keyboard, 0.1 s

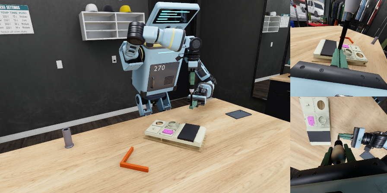R 260 239 967, 0 100 1, 25 -1 97, 34. L 265 400 978, -54 15 -83, -84 1 54, 2. Base. Camera 1294, -2 31 95, 100 5 0

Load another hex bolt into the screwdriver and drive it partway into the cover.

R> x34 L> z14
